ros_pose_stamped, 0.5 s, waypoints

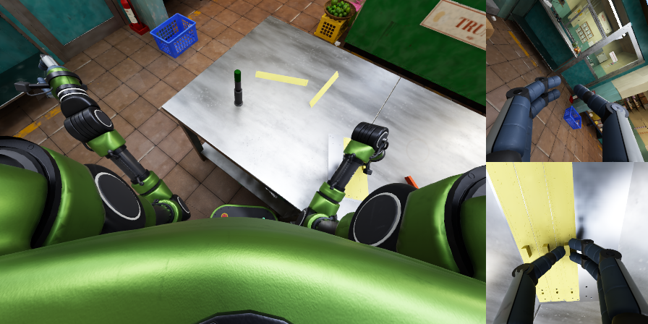R 371 -447 787, 0 0 -100, 13 99 0, 4, tips 0 -11 145, 12 11 146, -12 10 146. L 467 597 1111, 48 86 -17, 63 -20 75, 19, tips 0 19 145, 12 -18 147, -12 -18 147. Base. Camera 88 3 1480, 36 2 -93, 6 -100 0
right_pose: {position: {x: 0.3715, y: -0.4471, z: 0.7870}, orientation: {x: -0.067, y: -0.998, z: 0.000, w: 0.000}}
right_gripper: {position: 0.0044}
right_thumb: {thumb_x: 0.0000, thumb_y: -0.0109, thumb_z: 0.1454}
right_index: {index_x: 0.0115, index_y: 0.0109, index_z: 0.1464}
right_middle: {middle_x: -0.0115, middle_y: 0.0104, middle_z: 0.1465}
left_pose: {position: {x: 0.4675, y: 0.5972, z: 1.1114}, orientation: {x: -0.437, y: -0.630, z: -0.639, w: 0.066}}
left_gripper: {position: 0.0193}
left_thumb: {thumb_x: 0.0000, thumb_y: 0.0188, thumb_z: 0.1454}
left_index: {index_x: 0.0115, index_y: -0.0177, index_z: 0.1467}
left_middle: {middle_x: -0.0115, middle_y: -0.0175, middle_z: 0.1468}
base: {forward: 0.0000, left: 0.0000, turn_left: 0.000}

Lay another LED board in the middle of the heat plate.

right_pose: {position: {x: 0.3713, y: -0.4470, z: 0.7849}, orientation: {x: -0.067, y: -0.998, z: -0.001, w: 0.000}}
right_gripper: {position: 0.0111}
right_thumb: {thumb_x: 0.0000, thumb_y: -0.0150, thumb_z: 0.1454}
right_index: {index_x: 0.0115, index_y: 0.0147, index_z: 0.1464}
right_middle: {middle_x: -0.0115, middle_y: 0.0140, middle_z: 0.1463}
left_pose: {position: {x: 0.4677, y: 0.5972, z: 1.1113}, orientation: {x: -0.437, y: -0.630, z: -0.639, w: 0.066}}
left_gripper: {position: 0.0194}
left_thumb: {thumb_x: 0.0000, thumb_y: 0.0182, thumb_z: 0.1453}
left_index: {index_x: 0.0115, index_y: -0.0171, index_z: 0.1467}
left_middle: {middle_x: -0.0115, middle_y: -0.0184, middle_z: 0.1467}
base: {forward: -0.0001, left: -0.0001, turn_left: 0.000}
